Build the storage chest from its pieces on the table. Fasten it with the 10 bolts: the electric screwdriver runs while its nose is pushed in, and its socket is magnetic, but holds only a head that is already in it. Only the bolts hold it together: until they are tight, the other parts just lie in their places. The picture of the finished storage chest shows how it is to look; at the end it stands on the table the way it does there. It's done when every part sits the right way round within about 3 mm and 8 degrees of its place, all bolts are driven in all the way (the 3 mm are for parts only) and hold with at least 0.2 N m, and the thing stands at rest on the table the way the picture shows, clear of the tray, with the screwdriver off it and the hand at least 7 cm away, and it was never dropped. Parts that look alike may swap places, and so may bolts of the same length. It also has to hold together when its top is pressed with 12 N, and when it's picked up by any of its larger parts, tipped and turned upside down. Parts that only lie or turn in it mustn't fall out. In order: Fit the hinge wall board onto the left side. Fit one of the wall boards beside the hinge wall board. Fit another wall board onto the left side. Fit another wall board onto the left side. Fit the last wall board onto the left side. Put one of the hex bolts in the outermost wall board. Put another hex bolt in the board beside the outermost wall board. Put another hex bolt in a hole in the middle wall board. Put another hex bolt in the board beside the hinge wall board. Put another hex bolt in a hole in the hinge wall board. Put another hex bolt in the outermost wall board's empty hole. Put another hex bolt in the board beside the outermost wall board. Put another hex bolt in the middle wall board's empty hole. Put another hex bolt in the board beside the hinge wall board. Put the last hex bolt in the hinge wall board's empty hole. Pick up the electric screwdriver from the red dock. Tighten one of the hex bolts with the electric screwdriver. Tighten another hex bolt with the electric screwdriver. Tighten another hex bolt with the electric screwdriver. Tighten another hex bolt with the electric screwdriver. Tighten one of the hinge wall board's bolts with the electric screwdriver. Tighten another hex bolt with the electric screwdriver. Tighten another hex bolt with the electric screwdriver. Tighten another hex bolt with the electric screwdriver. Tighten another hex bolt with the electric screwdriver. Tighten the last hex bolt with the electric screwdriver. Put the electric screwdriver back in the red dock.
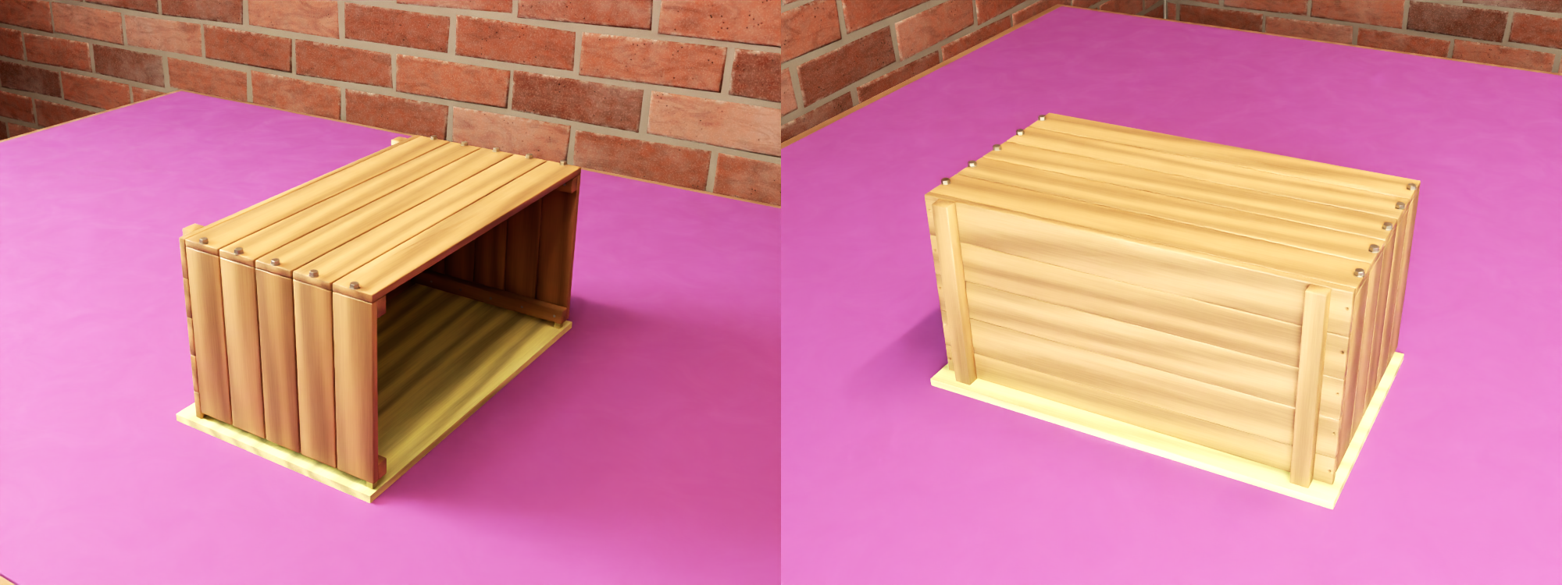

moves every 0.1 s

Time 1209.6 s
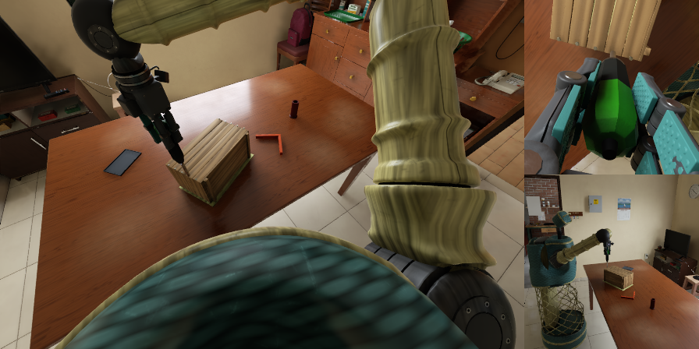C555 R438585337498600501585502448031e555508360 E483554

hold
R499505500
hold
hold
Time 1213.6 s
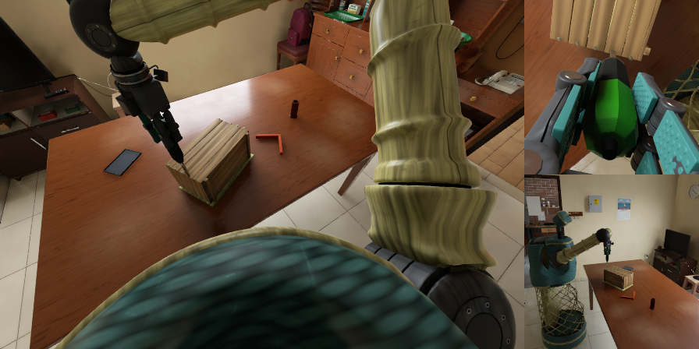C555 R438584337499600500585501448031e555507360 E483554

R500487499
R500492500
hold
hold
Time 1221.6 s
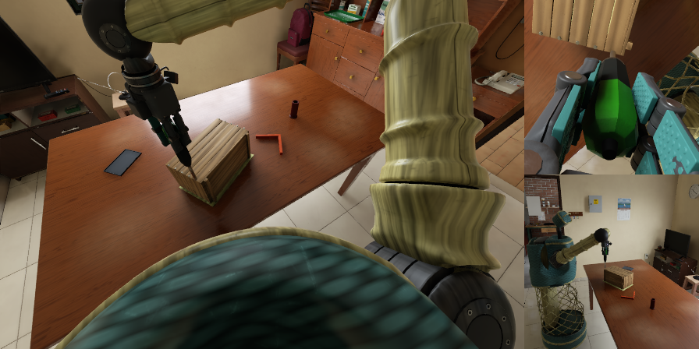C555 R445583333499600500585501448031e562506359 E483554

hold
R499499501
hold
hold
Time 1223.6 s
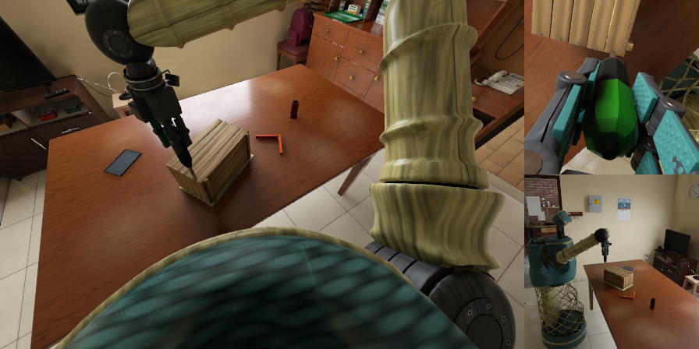C555 R445585333498600501585502448031e561506359 E483554

hold
R500504501
hold
R499504501
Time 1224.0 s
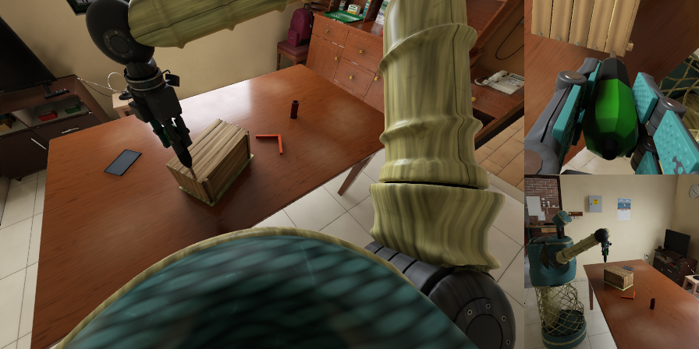C555 R445585333498600501585502448031e562507360 E483554

hold
hold
hold
R500504501
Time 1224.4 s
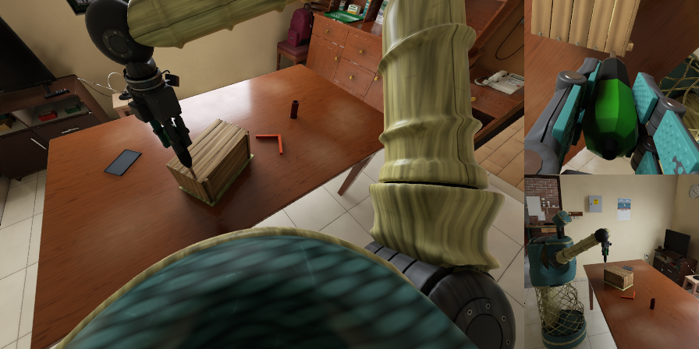C555 R445585334499600500585501448031e561507360 E484554

hold
hold
R500504500
Re499504502
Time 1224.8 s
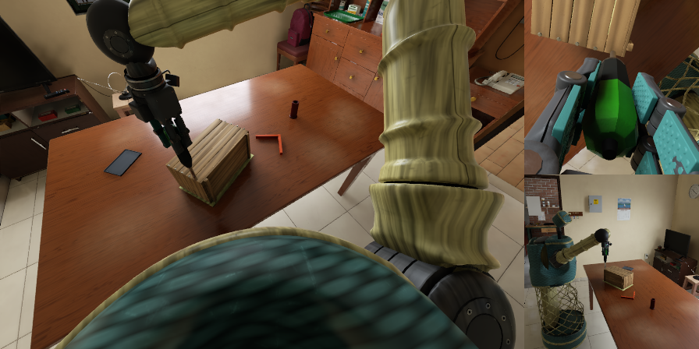C555 R445585334498600500585501448031e561507360 E483554

R499504500
hold
hold
R500504500
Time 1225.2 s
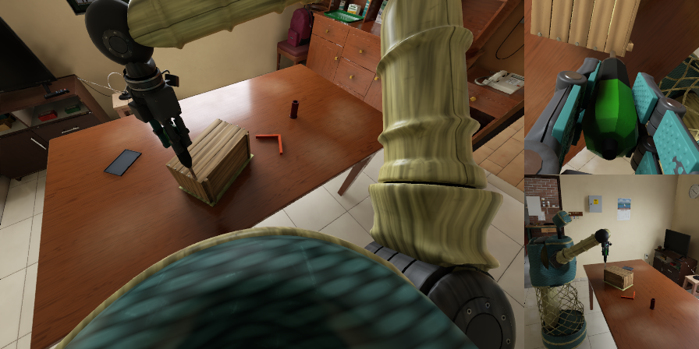C555 R445585334499600500585501448031e561508360 E483554

hold
R500504500
hold
hold
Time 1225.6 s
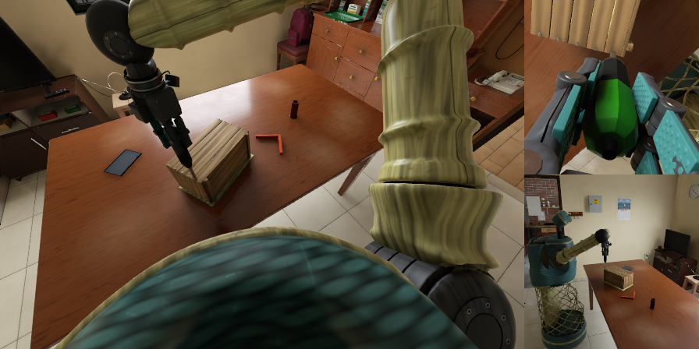C555 R445585333498600501585502448031e561507360 E483554

hold
hold
R499504501
hold
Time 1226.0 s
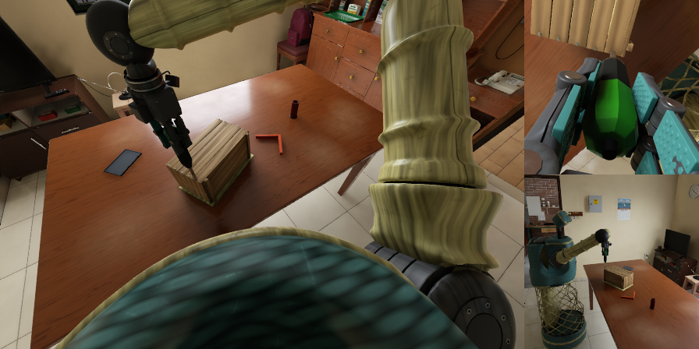C555 R445585333498600501585502448031e561508360 E483554

R499504500
hold
hold
R500504500
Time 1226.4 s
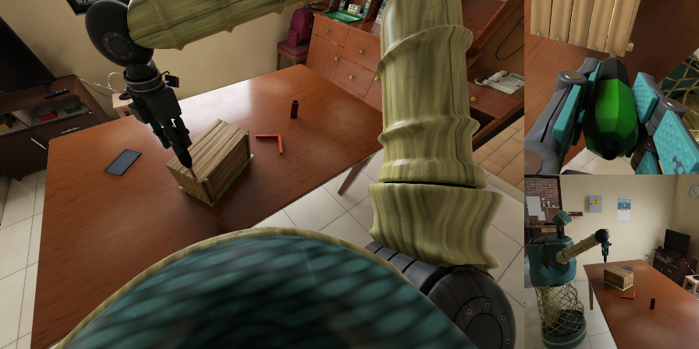C555 R445585333499600501585501448031e561507360 E483554

hold
hold
hold
R499504501
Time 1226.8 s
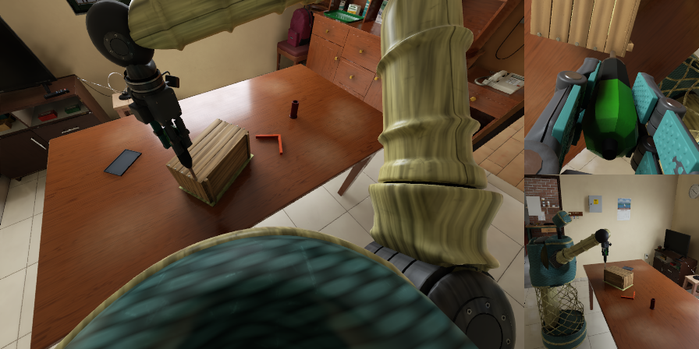C555 R445586333498600501585502448031e561507360 E483554

hold
hold
hold
hold
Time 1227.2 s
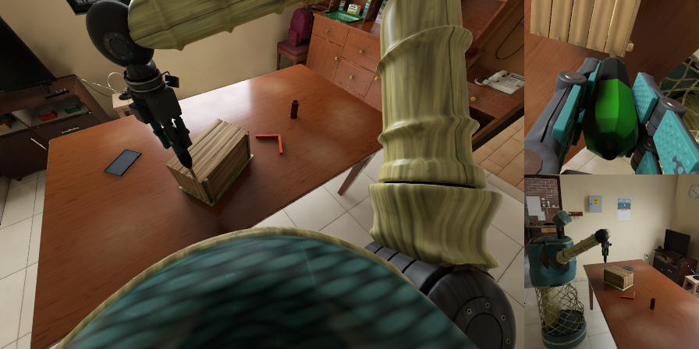C555 R445586333499600500585501448031e561508360 E483554

hold
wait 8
R500502500
R499499500
R499495500
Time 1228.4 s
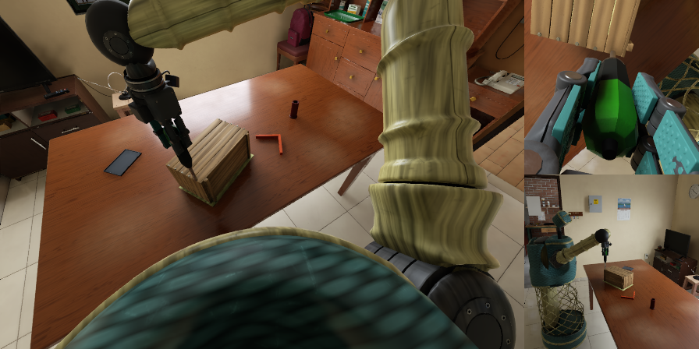C555 R445585333499600501585502448031e561507360 E484554

R499491500
R500489500
R500489500
R500493500
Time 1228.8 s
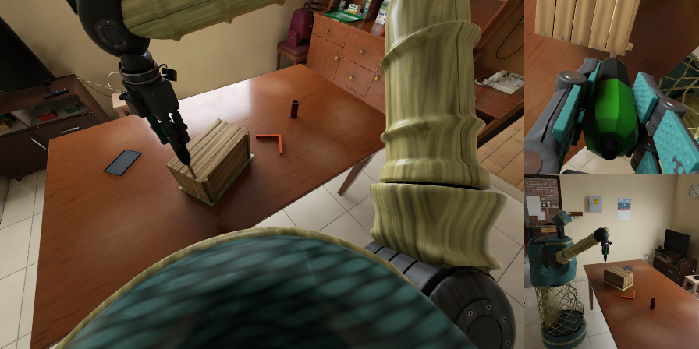C555 R445582333498600501585502448031e562505358 E484554

Re500503502
hold
hold
hold
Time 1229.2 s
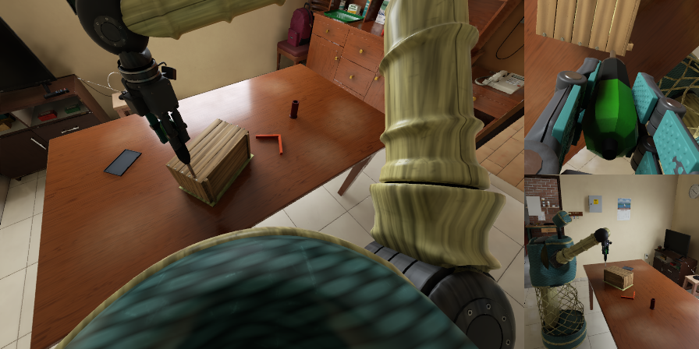C555 R445581334498600501585502448031e562506359 E483554

hold
hold
hold
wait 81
R500497501
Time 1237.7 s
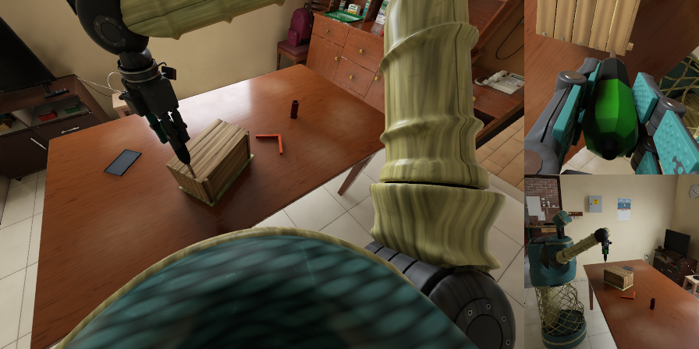C555 R445581334498600501585502448031e562506359 E483554

R500495504
R501491512
R503488521
R504484531e511504501
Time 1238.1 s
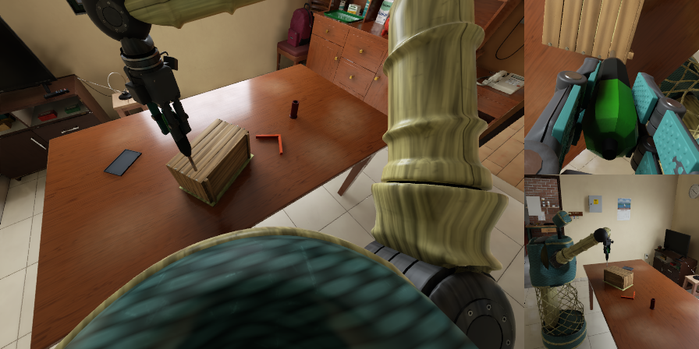C555 R445577340498600501585502448031e564506359 E484554

R505482538
R503483545e508507503
R502484548
R502488549500500499500e503508504
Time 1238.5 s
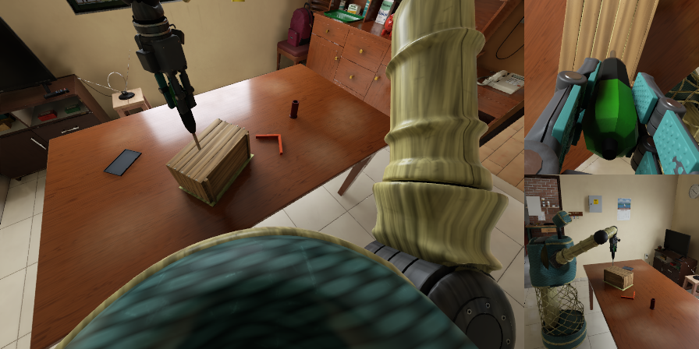C555 R447570360499600500585501448031e568508360 E483554

R503491550
R504495549e500509505
R504497548
R504501548e498511506
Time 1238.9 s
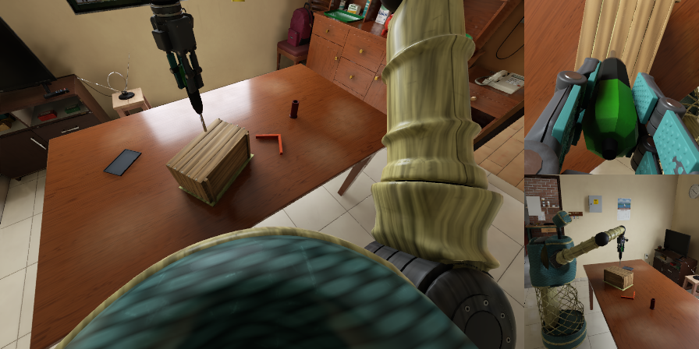C555 R448569381499600500585501448031e567512362 E483554

R503504549
R503507549e493514508
R503508550
R503510546
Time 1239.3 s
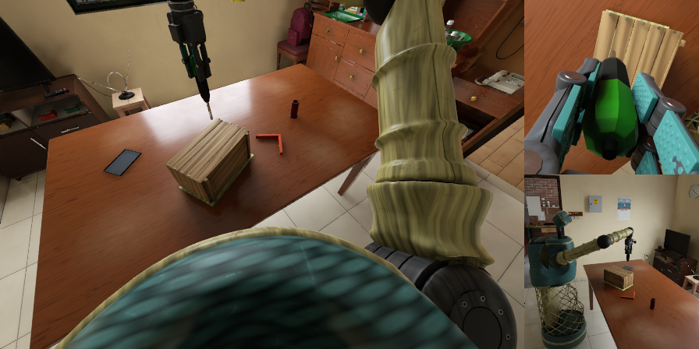C555 R449572400499600500585500448031e565518365 E484554

R503511543e490514508
R502511537
R501512531
R501510522
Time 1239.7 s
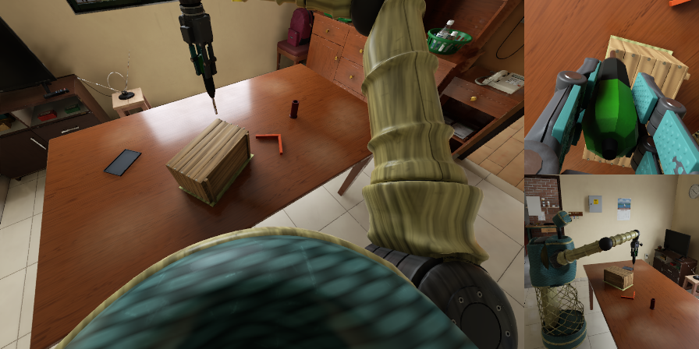C555 R450577417499600500585501448031e561523368 E483554

R500508514
R500505506
R500502502e498505502
hold
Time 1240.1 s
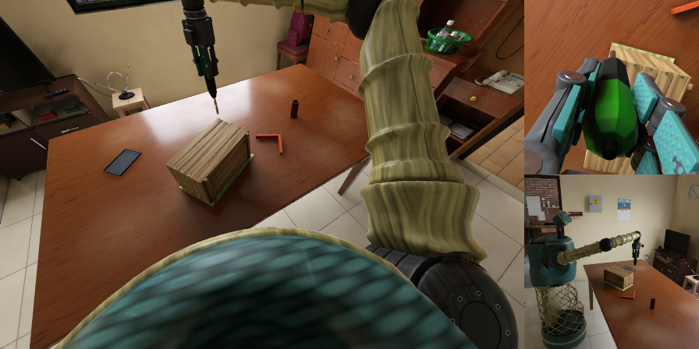C555 R451580421499600500585501448031e560525369 E483554

hold
R499498499
hold
hold
hold
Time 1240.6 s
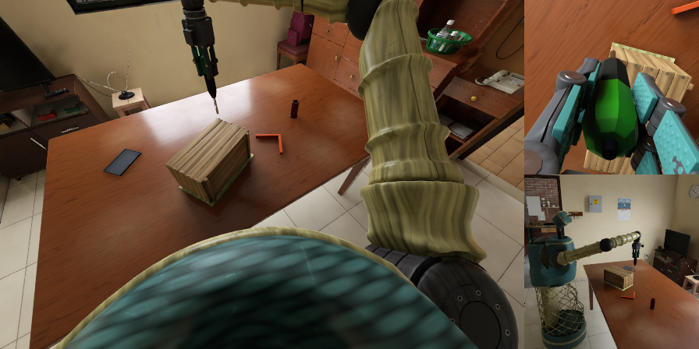C555 R451580421499600500585501448031e560525369 E483554

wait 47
R501498497
R503498493
R504499489
R504501487
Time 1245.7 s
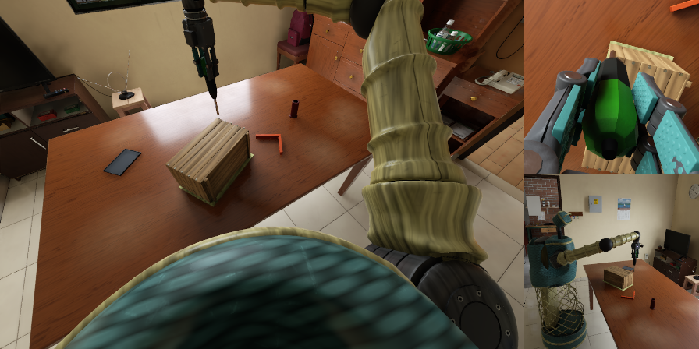C555 R451580419499600501585501448031e562524368 E484554

R502502490
R501502494
R500501497
R500501498
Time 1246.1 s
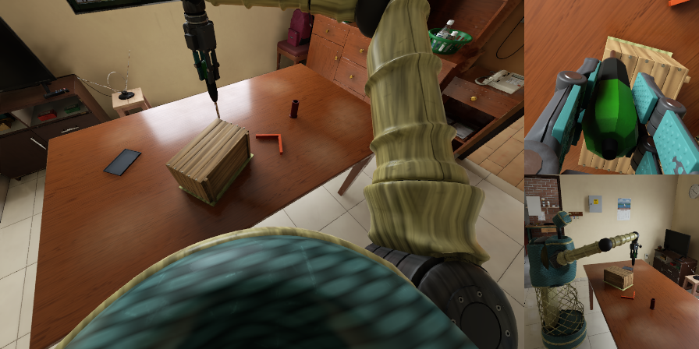C555 R452582416499600501585501448031e564524368 E484554

R500501499
R500502499
R500504499
R499506500e500506503
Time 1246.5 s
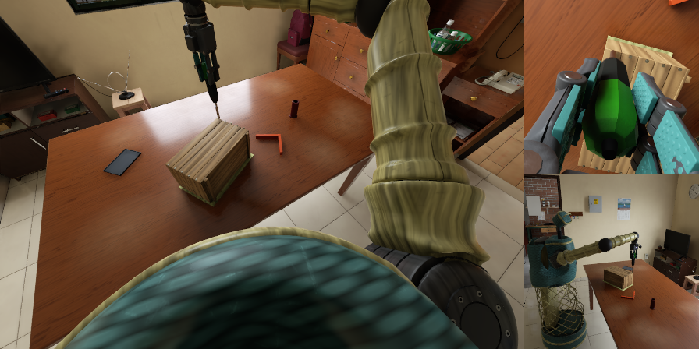C555 R452583416499600501585501448031e564524368 E483554

R499507500
R500507500
hold
R500504500
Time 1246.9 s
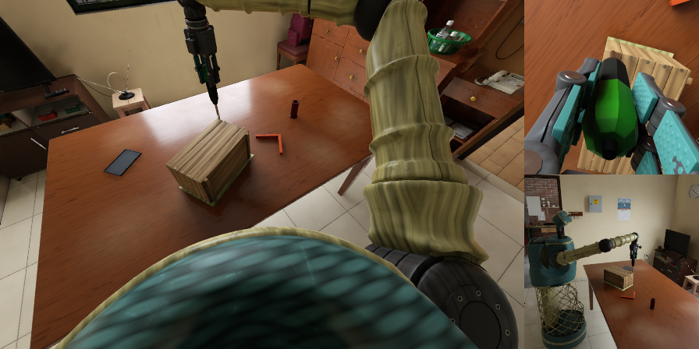C555 R452584416499600501585502448031e564526369 E484554

hold
hold
hold
hold
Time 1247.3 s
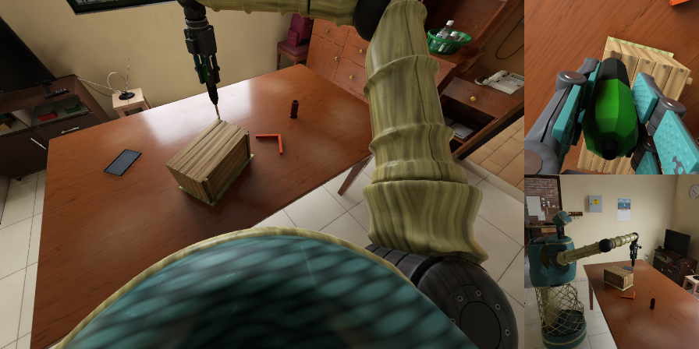C555 R452584416499600501585501448031e564526369 E483554

hold
hold
hold
R501504500
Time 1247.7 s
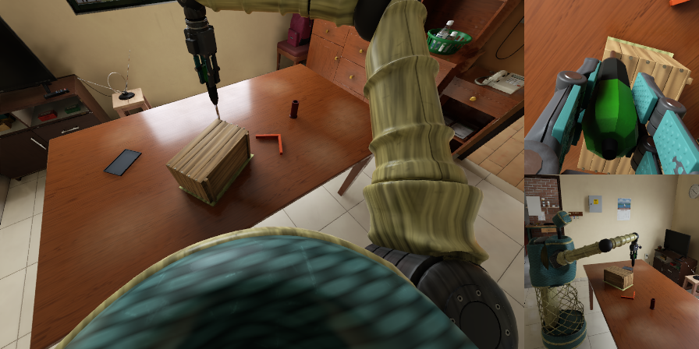C555 R452584416499600501585501448031e564526369 E483554

hold
hold
R500504500
hold
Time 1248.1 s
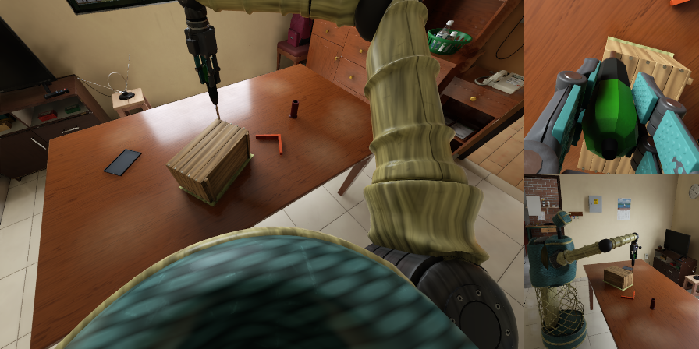C555 R452584416499600501585502448031e564526369 E483554

hold
R501504501
hold
R500503501
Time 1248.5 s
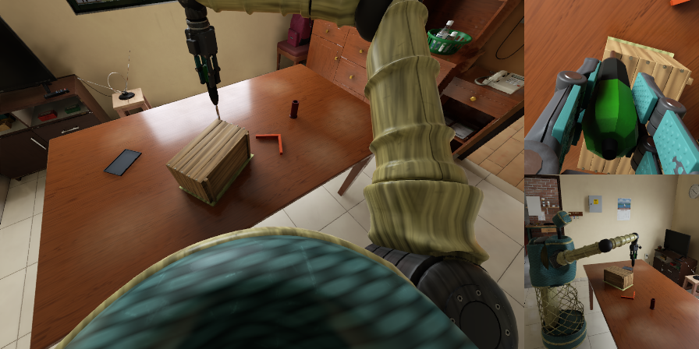C555 R453585416498600501585502448031e564526369 E484554

hold
R499503500
R499504500
R500504500
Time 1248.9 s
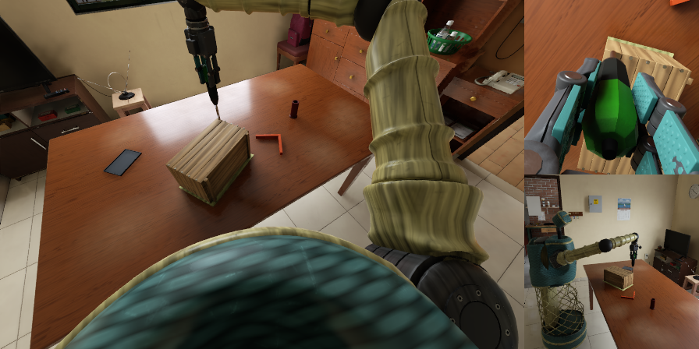C555 R452585416499600501585501448031e564526369 E483554

hold
hold
hold
hold
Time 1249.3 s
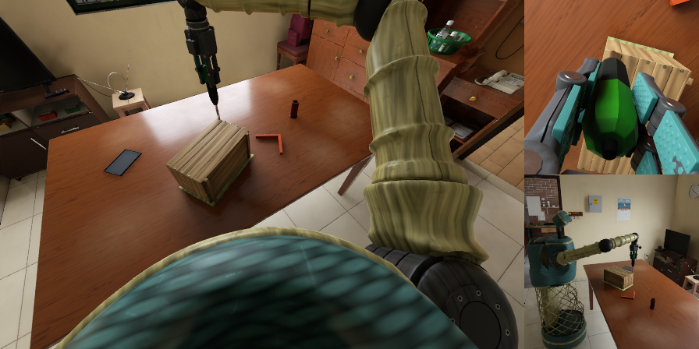C555 R452585416499600501585501448031e564526369 E483554

hold
hold
hold
hold
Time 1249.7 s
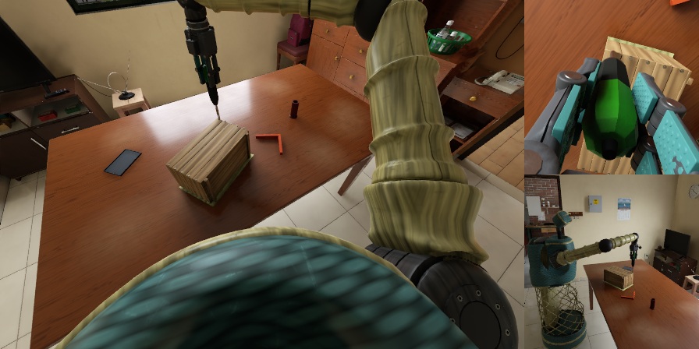C555 R452585416499600501585501448031e564526369 E483554

hold
R501504500
R500504500
hold
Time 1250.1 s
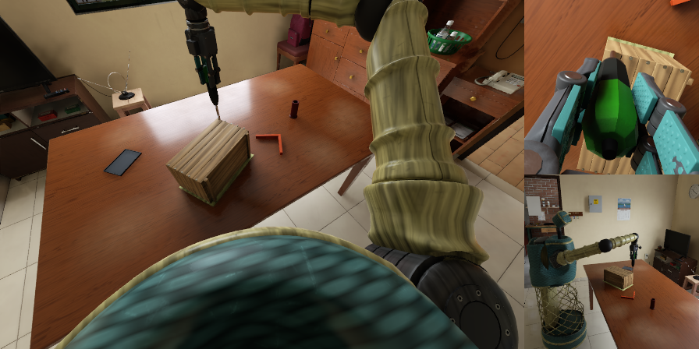C555 R452585416499600501585502448031e564526369 E484554

hold
R500504501
hold
hold
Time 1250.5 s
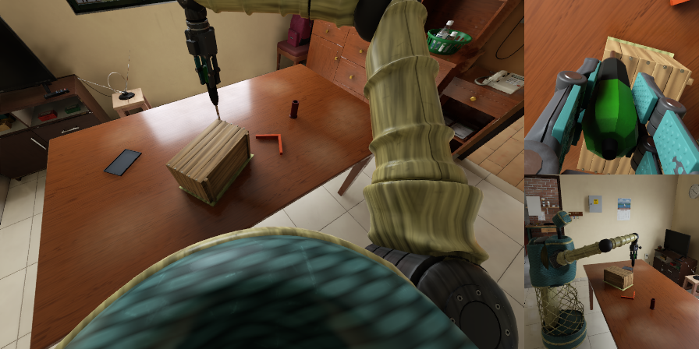C555 R452585416499600501585501448031e564526369 E483554

hold
hold
hold
hold
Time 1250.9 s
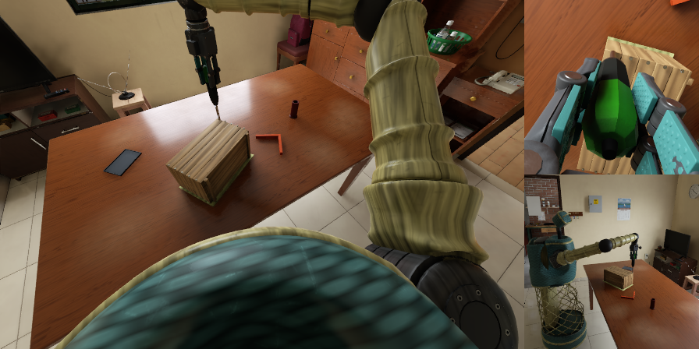C555 R452585416499600501585501448031e564526369 E483554

hold
R500503500
hold
hold
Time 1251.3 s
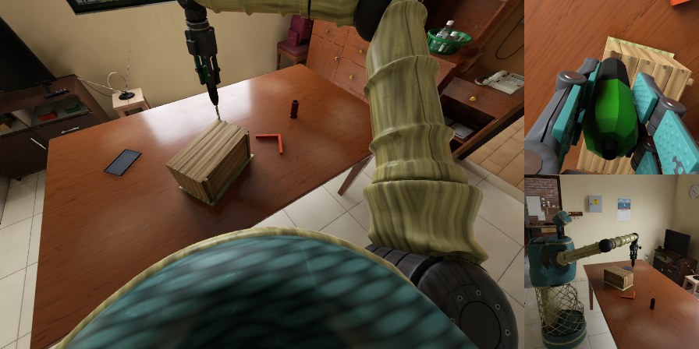C555 R452585416499600501585501448031e564526369 E483554

hold
R500504500
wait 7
R500503500
R500501500
R500498500
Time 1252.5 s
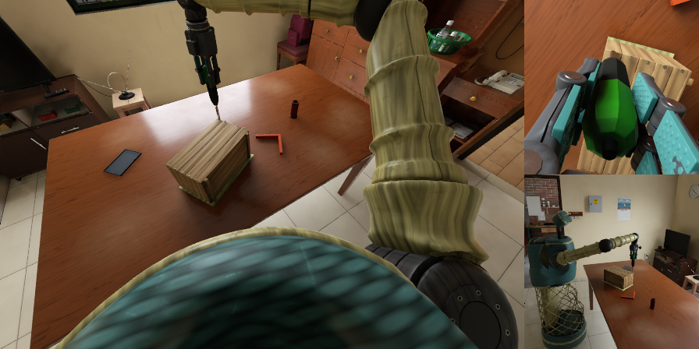C555 R452585416499600501585502448031e564526369 E483554

R500493500
R500490500
R499488499
R499488499e500498500
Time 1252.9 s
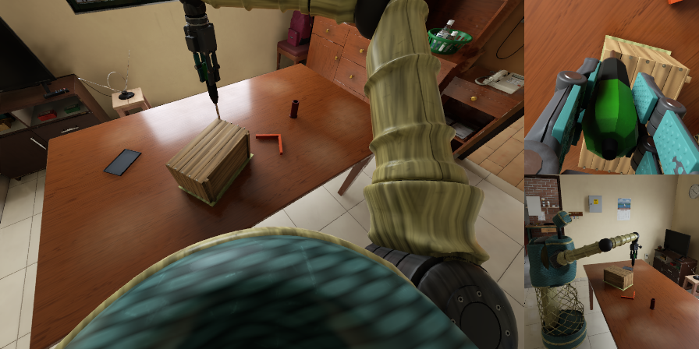C555 R452582415499600499585500448031e563524368 E483554

R499492499
hold
hold
hold
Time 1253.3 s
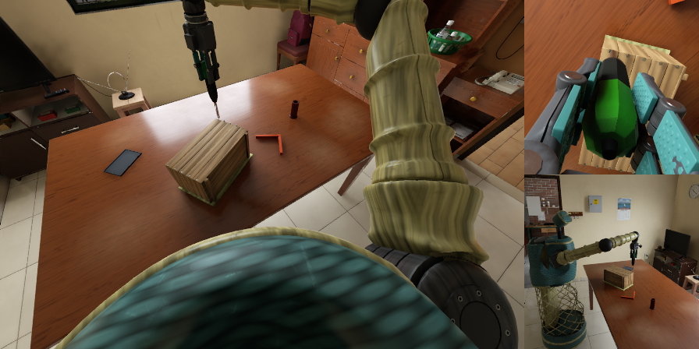C555 R452581416499600500585501448031e564525368 E484554

R500498499
hold
hold
hold
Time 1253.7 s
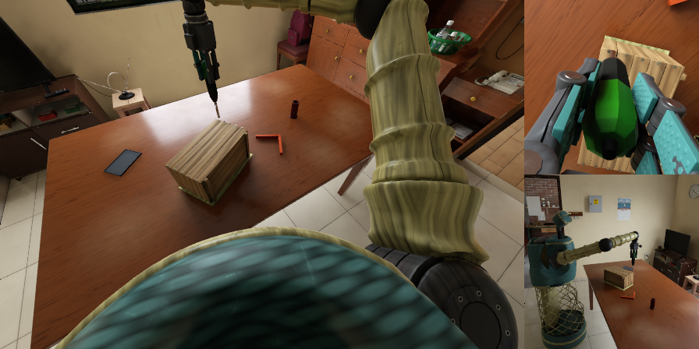C555 R452581416499600500585501448031e564525368 E483554

hold
hold
hold
hold
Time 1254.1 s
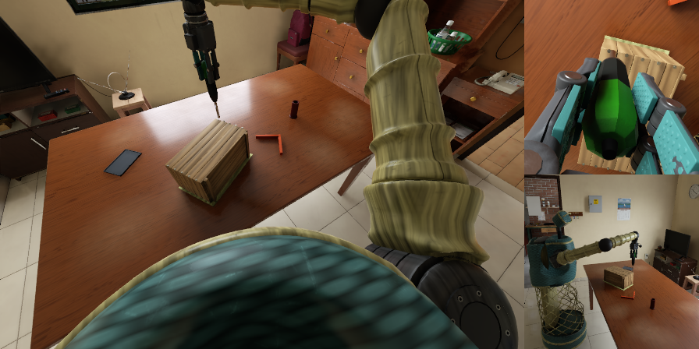C555 R452581416499600500585501448031e564525368 E483554

hold
hold
hold
hold
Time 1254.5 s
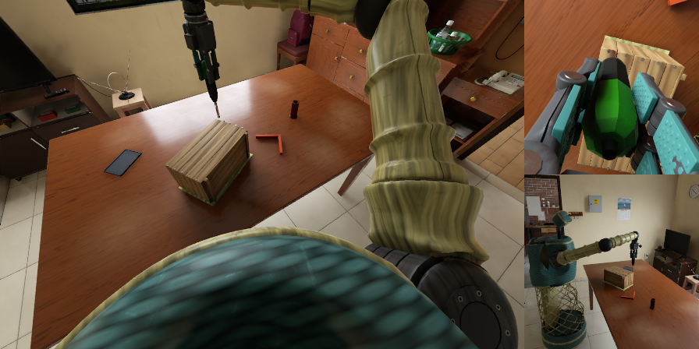C555 R452581416499600500585501448031e564525368 E483554

hold
hold
hold
hold
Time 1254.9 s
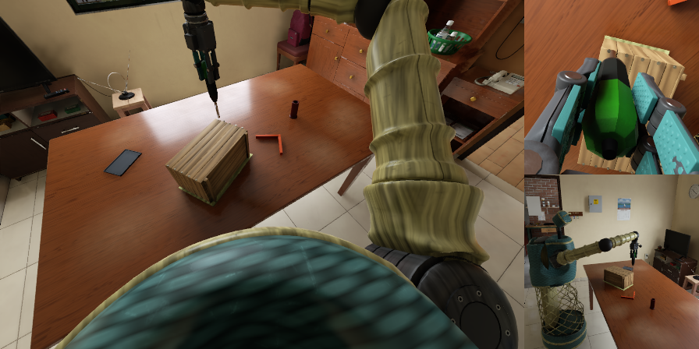C555 R452581416499600500585501448031e564525368 E483554

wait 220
R501498499
R504498496
R508498494
R511498493
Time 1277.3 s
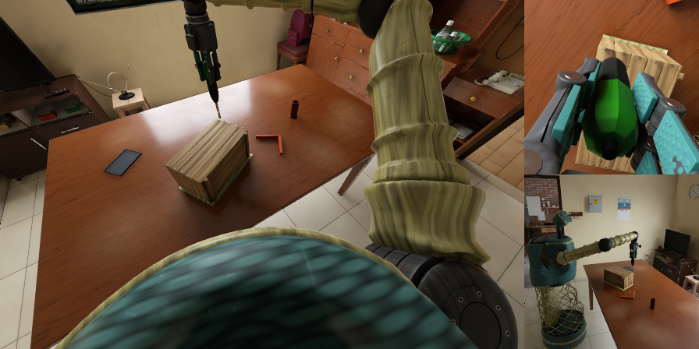C555 R454581414499600501585501448031e566524368 E484554

R512500493
R508501494
R505501497
R501501499
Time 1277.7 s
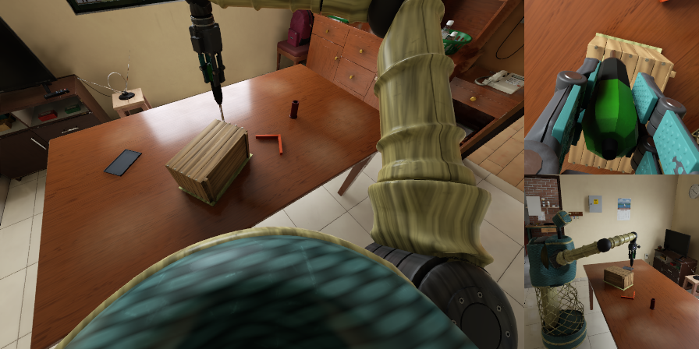C555 R458582412499600501585501448031e570524367 E483554

R500502500
R499502500
R499503500
R499505500e501506502
